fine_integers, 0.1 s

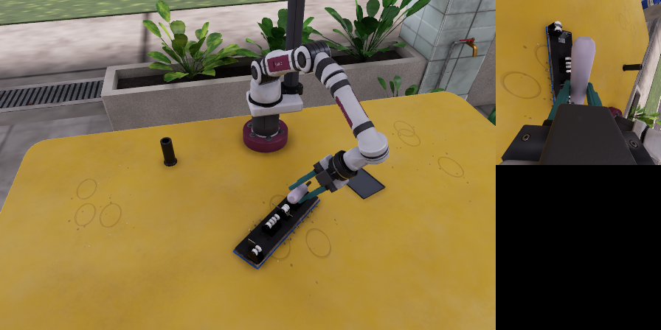R 436 -7 157, -28 -57 -77, -71 -41 56, 30. Camera 1053 -237 860, -73 11 -68, 18 98 -2
43610,-730,15705,21888,-11011,152,2989

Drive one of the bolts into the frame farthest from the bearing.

41410,-1336,17858,19776,-12680,1269,5
